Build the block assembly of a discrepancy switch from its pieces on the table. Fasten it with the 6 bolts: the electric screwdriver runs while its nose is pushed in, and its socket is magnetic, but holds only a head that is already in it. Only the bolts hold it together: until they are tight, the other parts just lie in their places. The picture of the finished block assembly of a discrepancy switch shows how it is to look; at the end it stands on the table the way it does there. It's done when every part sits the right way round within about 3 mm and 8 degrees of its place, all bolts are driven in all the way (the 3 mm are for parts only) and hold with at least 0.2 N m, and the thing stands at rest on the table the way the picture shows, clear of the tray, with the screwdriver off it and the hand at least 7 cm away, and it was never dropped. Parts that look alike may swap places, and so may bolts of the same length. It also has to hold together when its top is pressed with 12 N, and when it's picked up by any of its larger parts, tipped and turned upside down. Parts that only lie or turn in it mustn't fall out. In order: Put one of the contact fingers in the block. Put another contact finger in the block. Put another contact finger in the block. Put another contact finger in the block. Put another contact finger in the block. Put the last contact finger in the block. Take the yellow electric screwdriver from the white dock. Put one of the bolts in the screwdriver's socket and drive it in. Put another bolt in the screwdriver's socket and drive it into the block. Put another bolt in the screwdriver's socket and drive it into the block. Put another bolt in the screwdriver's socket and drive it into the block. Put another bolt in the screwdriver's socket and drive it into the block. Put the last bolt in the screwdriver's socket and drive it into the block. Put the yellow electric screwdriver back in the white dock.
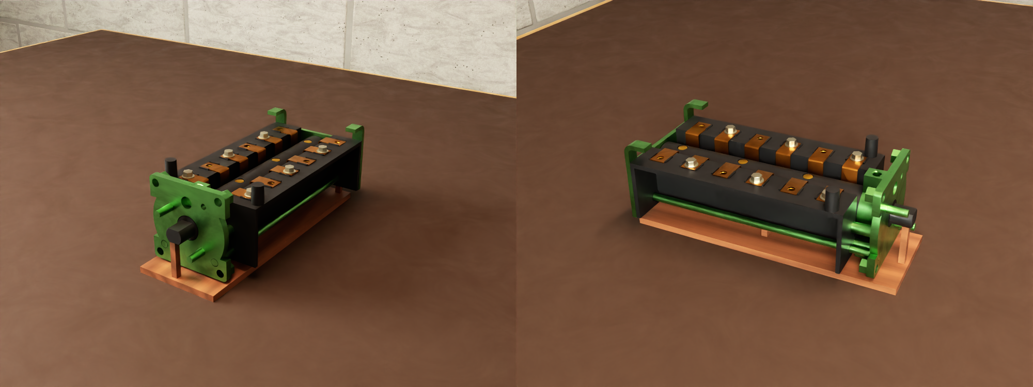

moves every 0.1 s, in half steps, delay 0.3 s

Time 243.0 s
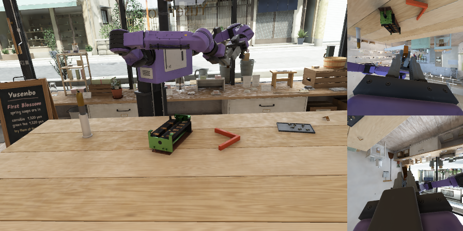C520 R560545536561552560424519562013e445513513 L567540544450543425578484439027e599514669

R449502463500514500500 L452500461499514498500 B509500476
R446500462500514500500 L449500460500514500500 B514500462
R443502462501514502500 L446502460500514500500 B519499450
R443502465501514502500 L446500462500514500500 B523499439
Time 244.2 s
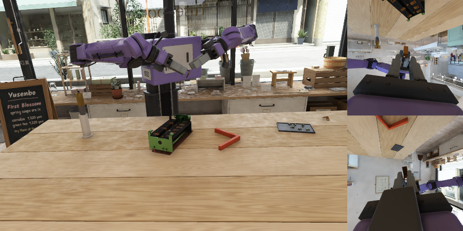C520 R505545493584551519467519593013e393524530 L515541496418543463534484407027e600516591

R517498500498496501500 L516498501500496500500 B525498434
R529498499500494500500 L528498502500494500500 B522499445
R539498496500492500500 L540500498500490500500 B517499456
R548500495500490500500 L552500497498490501500 B512499468
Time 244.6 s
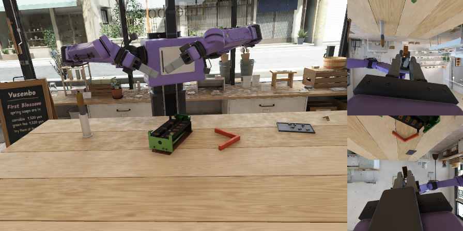C520 R479546482585552499490518598013e378525543 L489541482412544483511484402027e593516555

R554498493498488501500 L556498496498488501500 B507499480
R561498493499486498500 L559498497500488500500e546500526
R560498491500486500500 L559498497500486500500
R553500494500490500500 L552500497500488500500
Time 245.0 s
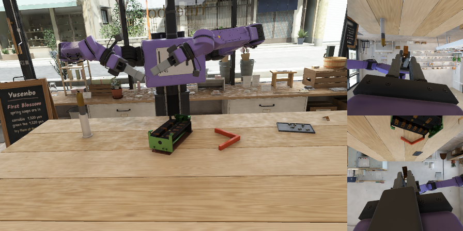C520 R469546476585552492498518598013e374521547 L479541476410543490503484401027e591515538

R534498495500494500500 L533500498
R516500498 L516500498
hold
R500500500499500498500
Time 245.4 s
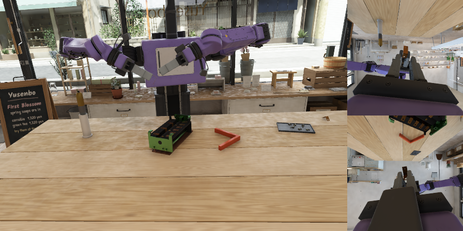C520 R478545474585552498491518598013e380516540 L488540475411543484510484402027e598515541

hold
hold
hold
hold
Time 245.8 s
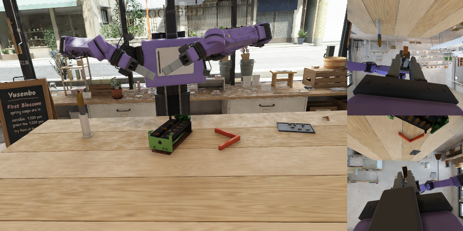C520 R480545474585552499490518598013e381516538 L490541474411543483511484402027e600515542

hold
B500500500
hold
hold
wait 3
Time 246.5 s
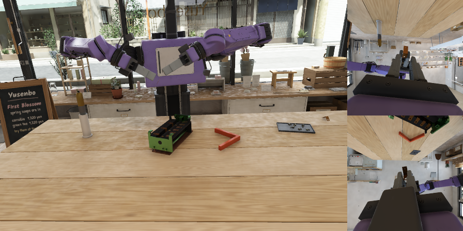C520 R480545474586552499490519598013e381516538 L490541475411543483511484402027e600515542

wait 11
L498500501
L494502499501502502500
L490504500503502500500
L489506498504502502500
L486506498503502500500
L488508497503502500500
L487506499
L489506498
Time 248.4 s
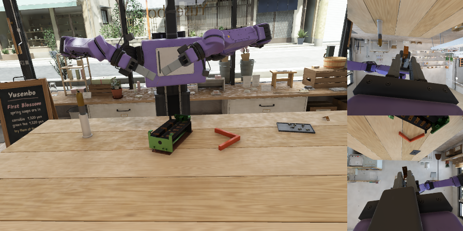C520 R480545474586552499490519598013e381516538 L489541474411543485510485402027e599515541

L489506498
L492506499
L494504499
L496502501
